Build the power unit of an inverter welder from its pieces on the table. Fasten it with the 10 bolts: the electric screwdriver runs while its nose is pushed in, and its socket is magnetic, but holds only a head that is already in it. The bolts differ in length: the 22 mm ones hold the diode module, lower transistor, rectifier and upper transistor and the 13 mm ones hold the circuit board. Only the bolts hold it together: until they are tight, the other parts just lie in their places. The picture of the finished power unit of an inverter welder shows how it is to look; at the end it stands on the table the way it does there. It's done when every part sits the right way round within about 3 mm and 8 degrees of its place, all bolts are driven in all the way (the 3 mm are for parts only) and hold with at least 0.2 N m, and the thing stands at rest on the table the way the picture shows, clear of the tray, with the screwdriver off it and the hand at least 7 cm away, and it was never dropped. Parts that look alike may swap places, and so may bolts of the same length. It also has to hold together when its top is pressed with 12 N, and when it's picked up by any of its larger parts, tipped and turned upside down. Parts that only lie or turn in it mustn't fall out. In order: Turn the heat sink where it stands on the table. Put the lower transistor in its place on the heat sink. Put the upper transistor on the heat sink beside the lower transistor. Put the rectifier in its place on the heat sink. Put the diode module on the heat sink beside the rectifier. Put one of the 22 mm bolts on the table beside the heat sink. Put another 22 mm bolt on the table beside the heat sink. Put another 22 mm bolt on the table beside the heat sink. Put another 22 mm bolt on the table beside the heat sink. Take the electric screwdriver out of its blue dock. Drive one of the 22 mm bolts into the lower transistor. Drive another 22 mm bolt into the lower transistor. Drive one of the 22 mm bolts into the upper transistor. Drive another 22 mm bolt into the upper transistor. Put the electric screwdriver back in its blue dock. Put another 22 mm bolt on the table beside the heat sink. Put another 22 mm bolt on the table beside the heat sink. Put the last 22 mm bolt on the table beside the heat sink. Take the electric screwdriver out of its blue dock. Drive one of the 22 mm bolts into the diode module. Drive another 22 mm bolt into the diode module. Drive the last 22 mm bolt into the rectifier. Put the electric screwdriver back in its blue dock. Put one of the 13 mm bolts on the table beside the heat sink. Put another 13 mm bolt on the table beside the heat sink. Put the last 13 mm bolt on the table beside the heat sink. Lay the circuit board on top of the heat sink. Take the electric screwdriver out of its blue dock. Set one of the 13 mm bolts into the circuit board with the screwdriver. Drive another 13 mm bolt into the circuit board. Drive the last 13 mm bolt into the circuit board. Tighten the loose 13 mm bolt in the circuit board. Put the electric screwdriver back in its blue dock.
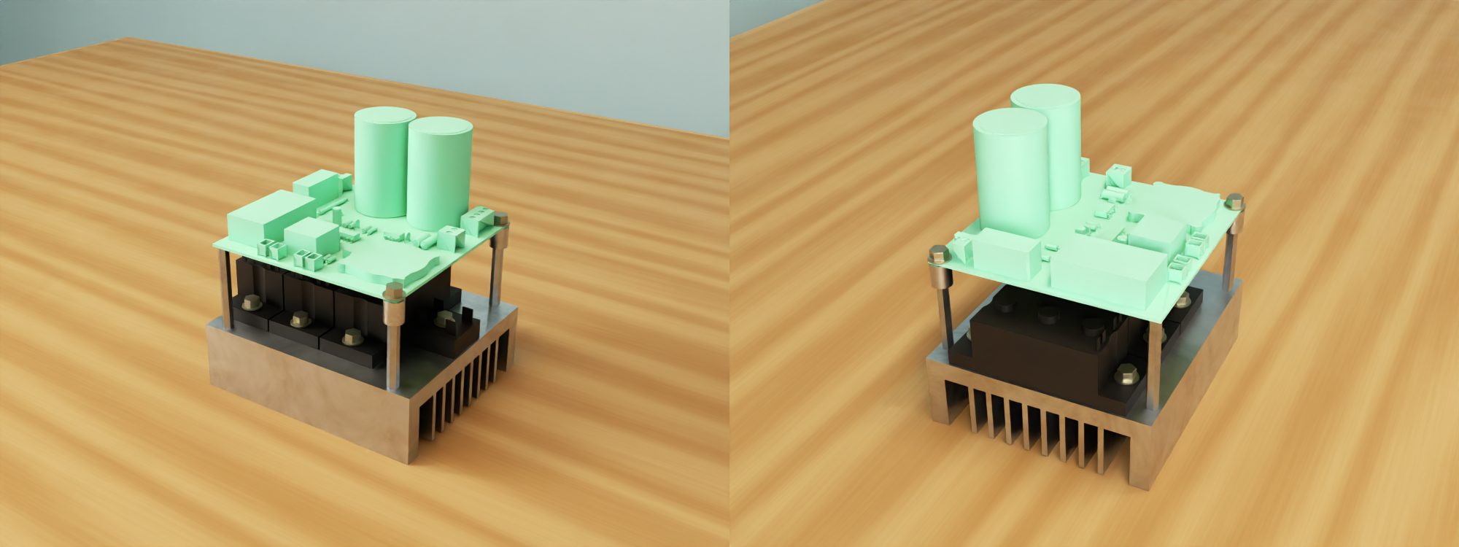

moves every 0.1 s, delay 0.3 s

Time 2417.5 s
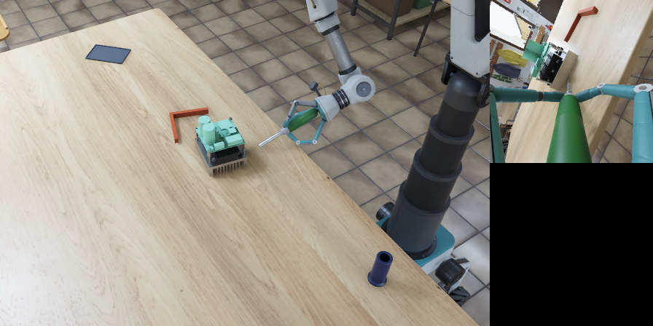C547 R528778541415540466539592509021t500481665i513506665m484507666e556683612

hold
hold
hold
hold
Ri485488488
Rm521486485
Rm521486484
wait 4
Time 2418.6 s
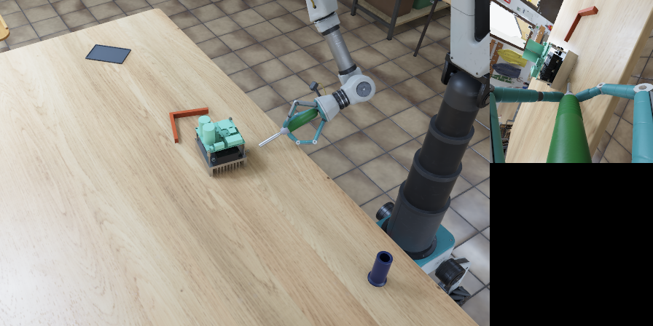C547 R528778541415540466539592509021t500481665i514506665m484507666e556683612

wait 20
Rt500518489
hold
Rt500517490
hold
Ri485489488
Rt500518489
hold
Rm520485485
Rt500517490
hold
hold
Rt500518489
hold
hold
Rt500517490
hold
hold
Rt500518489
hold
hold
Rt500517490
hold
hold
Rt500518489i484489487
hold
hold
Rt500517490
hold
hold
Rt500518489
hold
hold
Rt500517490
hold
hold
Rt500518489
hold
hold
Rt500517490
hold
hold
Rt500518489
hold
hold
Rt500517490
hold
Rt500518489
hold
hold
Rt500517490
hold
Rt500518489
hold
hold
Rt500517490
hold
Rt500518489
hold
hold
Rt500517490
hold
Rt500518489i484490487
Rm519485485
hold
hold
hold
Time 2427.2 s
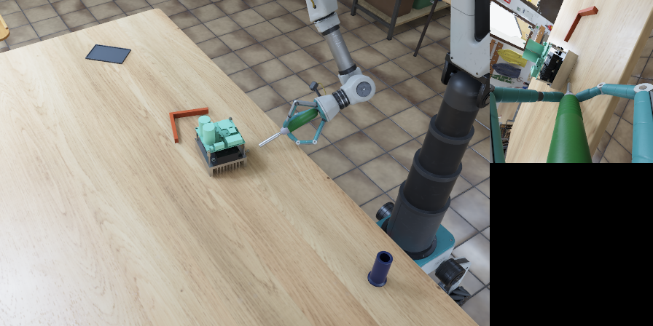C547 R528778541415540466539592509021t500482665i514506665m484507666e556683612

hold
hold
hold
hold
hold
hold
hold
Rm520485485
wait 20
Ri484489487
hold
hold
hold
hold
hold
hold
hold
hold
hold
hold
hold
hold
hold
hold
hold
hold
R500499500
R497500501501498500500
R492501502501496500500
R486502503501493500500
R483503502500492499500
R484502500500494499500
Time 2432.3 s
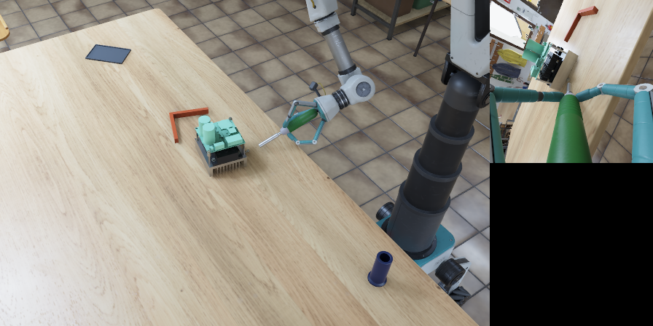C547 R527778541415540466539592510021t500482665i514506665m484507666e556683612

R488501498500496499500
R493501497
R495500497
hold
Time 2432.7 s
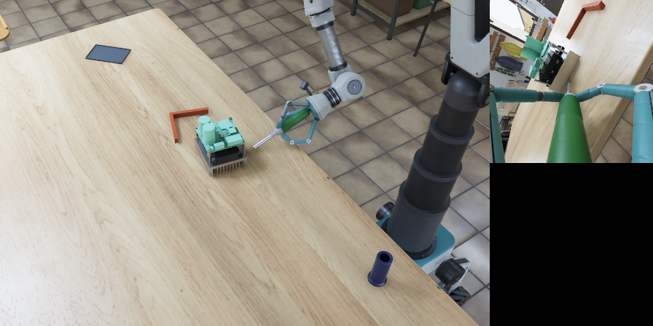C547 R522779541418540459538592513021t500482665i514506665m484507666e555679614

hold
R501498499501500500500
hold
hold
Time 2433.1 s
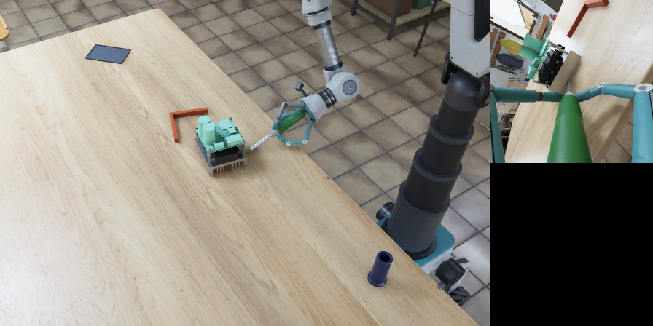C547 R520780540419540458538592513021t500482665i514506665m484507666e554678613

hold
hold
hold
hold
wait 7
